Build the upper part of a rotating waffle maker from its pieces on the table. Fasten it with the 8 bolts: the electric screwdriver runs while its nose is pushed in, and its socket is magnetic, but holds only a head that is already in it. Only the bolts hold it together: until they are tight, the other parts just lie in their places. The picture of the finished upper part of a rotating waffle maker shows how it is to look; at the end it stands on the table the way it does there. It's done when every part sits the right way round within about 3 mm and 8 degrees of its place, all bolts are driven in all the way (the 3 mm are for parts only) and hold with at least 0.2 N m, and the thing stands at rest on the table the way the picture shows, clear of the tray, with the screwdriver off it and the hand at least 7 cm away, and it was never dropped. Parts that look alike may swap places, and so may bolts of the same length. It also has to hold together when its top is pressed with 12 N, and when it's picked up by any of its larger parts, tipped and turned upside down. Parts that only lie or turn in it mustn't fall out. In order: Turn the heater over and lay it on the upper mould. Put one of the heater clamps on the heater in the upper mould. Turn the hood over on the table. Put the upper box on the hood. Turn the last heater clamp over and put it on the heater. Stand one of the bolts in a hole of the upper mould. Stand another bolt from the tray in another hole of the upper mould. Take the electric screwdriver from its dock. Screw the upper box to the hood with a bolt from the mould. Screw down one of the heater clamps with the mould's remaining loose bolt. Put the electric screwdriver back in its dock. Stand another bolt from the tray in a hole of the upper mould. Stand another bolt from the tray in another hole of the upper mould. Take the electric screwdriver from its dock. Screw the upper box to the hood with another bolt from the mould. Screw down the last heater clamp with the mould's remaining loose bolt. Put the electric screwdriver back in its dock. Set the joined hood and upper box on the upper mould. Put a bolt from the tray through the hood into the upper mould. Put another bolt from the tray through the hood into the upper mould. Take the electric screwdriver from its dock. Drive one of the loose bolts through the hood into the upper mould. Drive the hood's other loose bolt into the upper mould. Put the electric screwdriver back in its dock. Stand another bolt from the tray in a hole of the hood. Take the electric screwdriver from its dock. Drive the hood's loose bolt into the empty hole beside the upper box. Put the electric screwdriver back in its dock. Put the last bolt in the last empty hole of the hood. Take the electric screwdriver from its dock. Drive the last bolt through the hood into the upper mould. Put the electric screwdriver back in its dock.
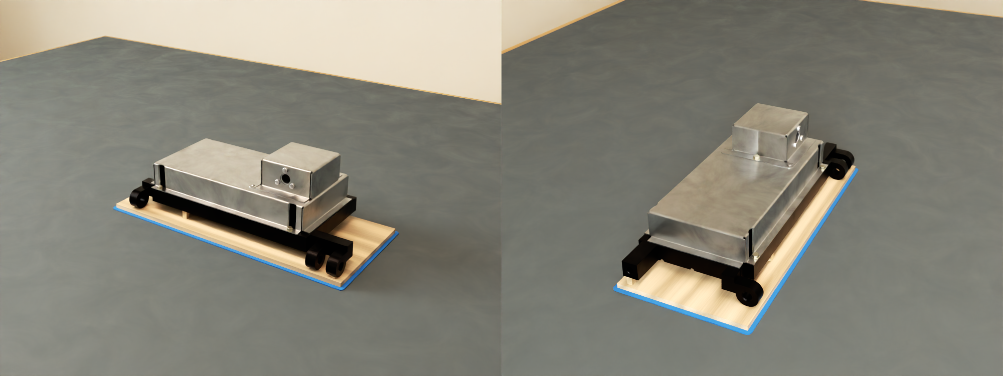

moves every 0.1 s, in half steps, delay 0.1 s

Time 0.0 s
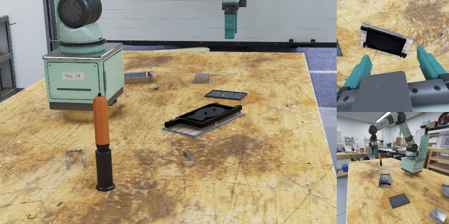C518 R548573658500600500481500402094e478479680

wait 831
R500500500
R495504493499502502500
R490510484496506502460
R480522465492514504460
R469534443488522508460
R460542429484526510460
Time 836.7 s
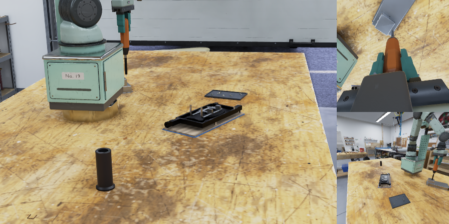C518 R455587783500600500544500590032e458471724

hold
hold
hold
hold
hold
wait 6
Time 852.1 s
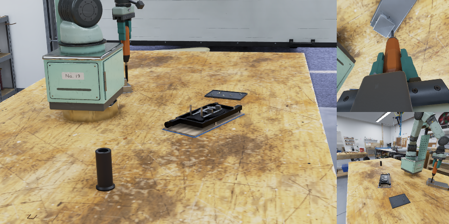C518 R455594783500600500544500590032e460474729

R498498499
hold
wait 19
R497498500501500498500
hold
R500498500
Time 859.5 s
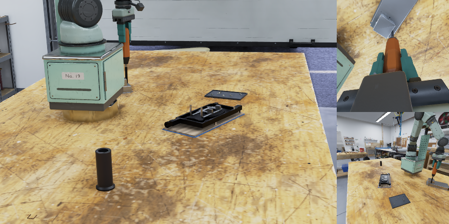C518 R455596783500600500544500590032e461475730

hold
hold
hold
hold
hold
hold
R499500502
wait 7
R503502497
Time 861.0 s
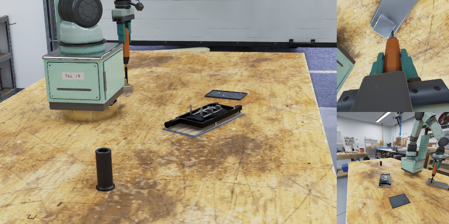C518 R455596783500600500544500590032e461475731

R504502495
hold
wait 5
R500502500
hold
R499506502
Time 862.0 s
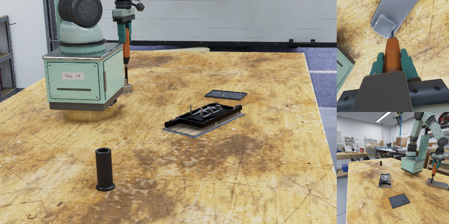C518 R455596783500600500544500590032e461475730

R499508502
R500508500
R500508500
R500510500
R500508500
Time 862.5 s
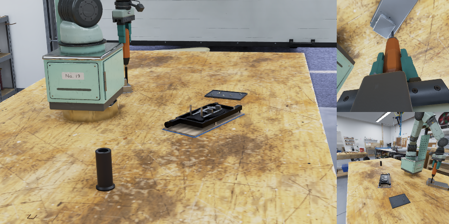C518 R455597783500600500544500590032e462476731

R501508498
hold
hold
hold
hold
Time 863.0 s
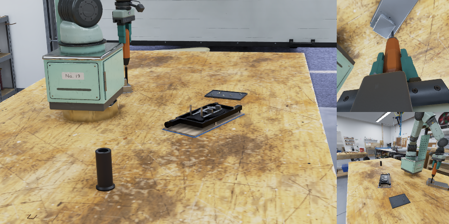C518 R455597783500600500544500590032e462476731

hold
hold
hold
R500506500
hold
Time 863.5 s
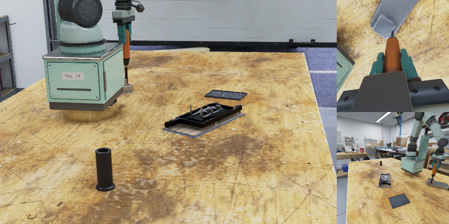C518 R455597783500600500544500590032e462476731

R500506500
hold
R500506500
hold
R500506500
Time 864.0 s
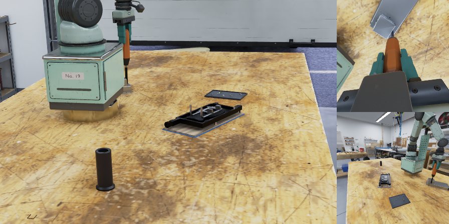C518 R455598783500600500544500590032e462476731

hold
hold
R498506499
hold
hold
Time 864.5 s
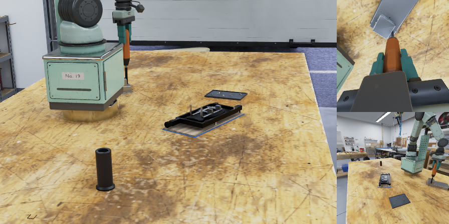C518 R455598783500600500544500590032e462476732

R500506500
hold
hold
hold
hold
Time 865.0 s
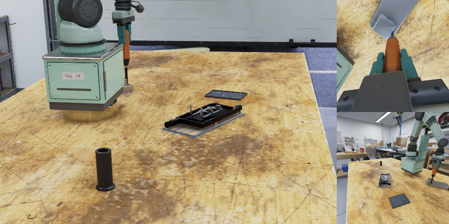C518 R455598783500600500544500590032e462476732

hold
hold
hold
hold
hold
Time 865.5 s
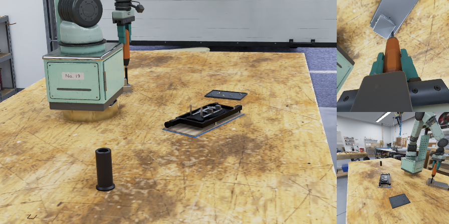C518 R455598783500600500544500590032e462476732

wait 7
R500504500
R500498500
R499494504496500499500
R496496520487500497500
R494500536477500497500
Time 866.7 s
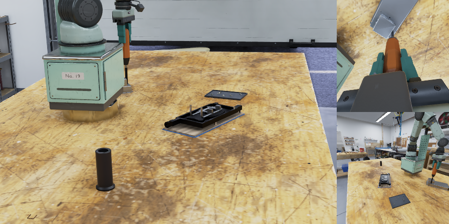C518 R455597784500600498544502590032e462477734

R492504548468500495500
R489506551468500495500
R491510552468500495500
R491512552468500495500
R491516552470500496500
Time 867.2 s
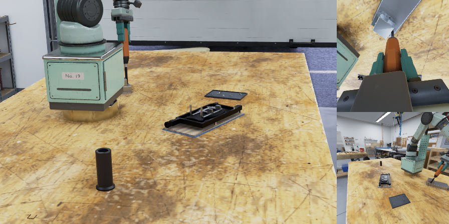C518 R453599796505595468545526586032e463493756

R492514545474500497500
R495504532483502499500
R497492523
R499474520
R499462520498500499500
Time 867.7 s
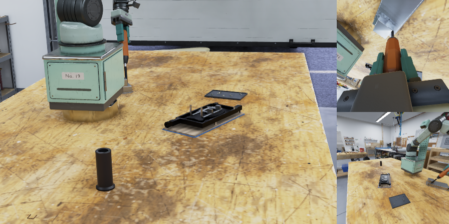C518 R451600805507588453546539580032e460504766

R499464517
R499474514
R498486509
hold
hold
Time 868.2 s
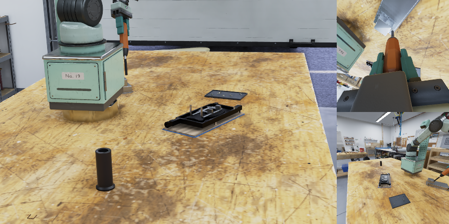C518 R451594809508588452546539580032e459503766

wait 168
R501496498
R509490495
R520484488501502498500
R540478473504504498500
R557474459507506498500
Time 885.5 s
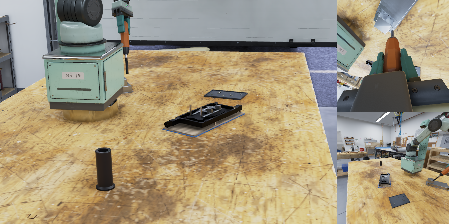C518 R455591806508588454547538580032e461499763

R572472448508508499500
R575474440507508498500
R580474434508508496500
R575476434508508496500
R574478432510510498500
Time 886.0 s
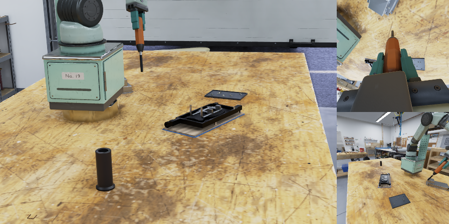C518 R475585790507592461554530579032e467487745

R574482429508510499500
R571484429508508499500
R571486426508508496500
R571486426508508496500
R575486424507508498500
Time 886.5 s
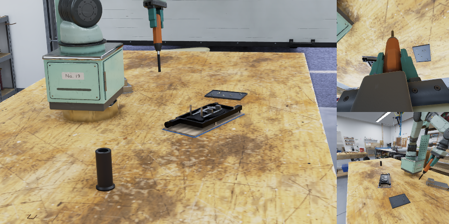C518 R493582771505595469560522577032e469478727

R575488422508510499500
R572490422508510499500
R572492419508510499500
R568494421508508499500
R566494420508508499500
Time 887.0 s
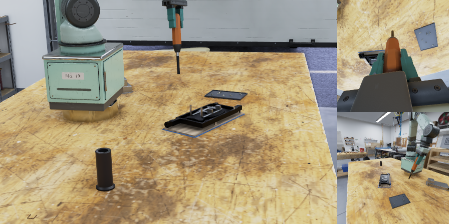C518 R512580750503597477567515573032e470474712

R567494418508510499500
R569494419508510499500
R567496418508510499500
R567498418508508499500
R566500417508508499500
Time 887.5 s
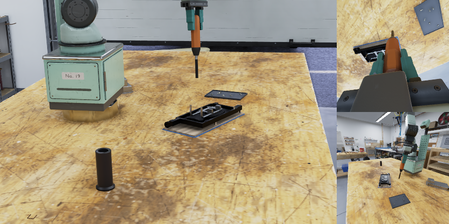C518 R530579728502599485573509568032e473474701

R560500417508510499500
R557500418508510499500
R557502415508508499500
R557504412508508499500
R552506411507510501500
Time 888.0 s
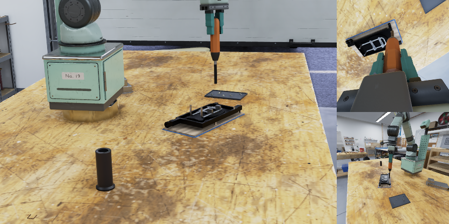C518 R544580708502600492578504563032e478478688

R547508412507510501500
R539512415507508501500
R529516423507508501500
R520516444
R511512468503502500500
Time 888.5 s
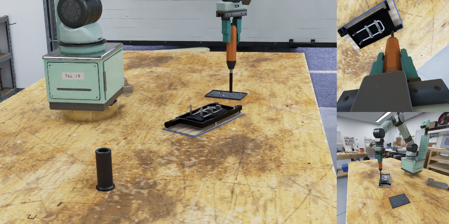C518 R554584686500600499582500557032e484485677

R505504488
hold
hold
hold
R500498500
hold
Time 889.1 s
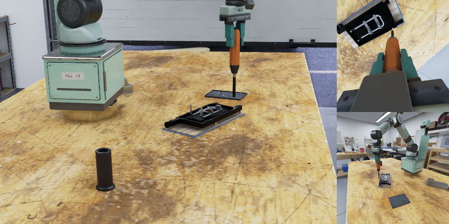C518 R555585683500600499583500556032e484485676

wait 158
R499500502500498500500
R500506503500494500500
R500516503500492500500
R503530503500492500500
R503534503500494500500
R500530503500496500500
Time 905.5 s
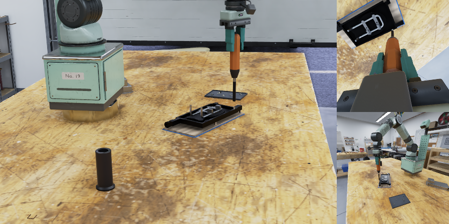C518 R555591684500600499579500561032e487488675

R499518502
R498508499
hold
R500498500
hold
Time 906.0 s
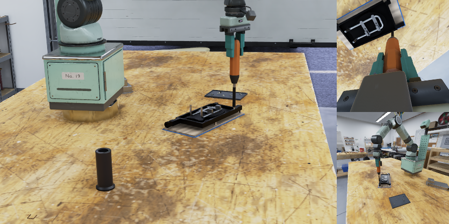C518 R555594684501600499579500562032e488489675

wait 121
R503496500499500502500
hold
hold
hold
hold
hold
hold
hold
hold
hold
hold
hold
hold
hold
hold
hold
hold
hold
hold
hold
hold
R500500500
hold
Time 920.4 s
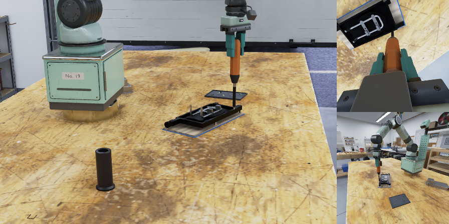C518 R555594684500600499579501562032e488489675

R500502500
hold
R500500500
R500500500
hold
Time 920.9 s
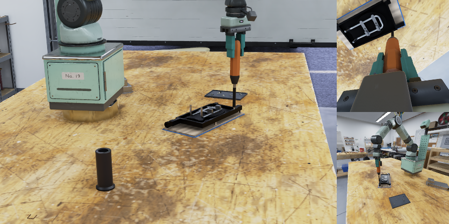C518 R555594684500600499579501562032e489489675

R500500500
R500500500
R502502501
hold
R500498500
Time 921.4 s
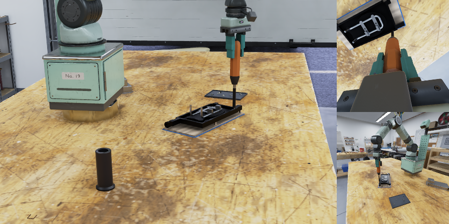C518 R555595684499600499579501562032e489490675

hold
hold
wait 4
R500496500
R500490500
R500482500
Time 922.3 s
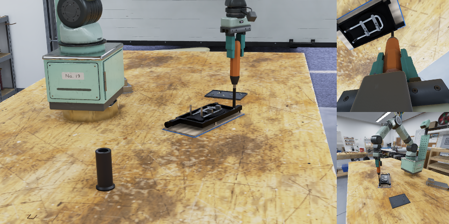C518 R555594684500600499579501562032e489489675

R502474501
R502468501
R500466500
R500468500
R500476500
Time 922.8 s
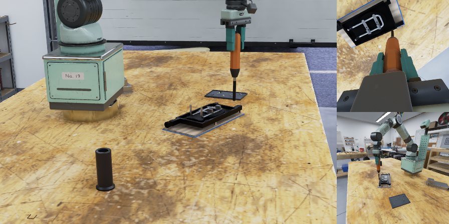C518 R555587684500600499579501562032e486487676

R500484500
hold
hold
hold
hold
hold
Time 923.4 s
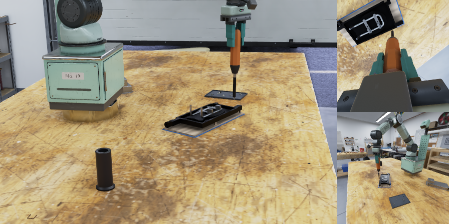C518 R555585684500600499579501562032e485486676

hold
hold
hold
hold
hold
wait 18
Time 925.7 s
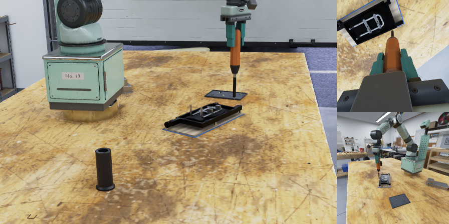C518 R555585684500600499579501562032e485486676

hold
hold
hold
hold
hold
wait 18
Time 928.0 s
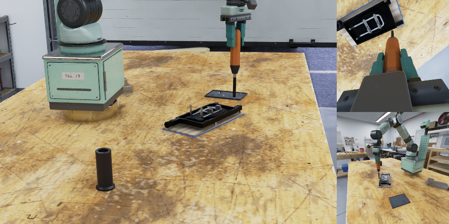C518 R555585684500600499579501562032e485486676

hold
hold
hold
hold
hold
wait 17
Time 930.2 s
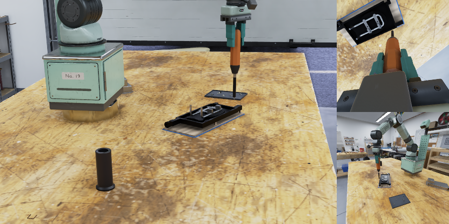C518 R555585684500600499579501562032e485486676

hold
hold
hold
hold
hold
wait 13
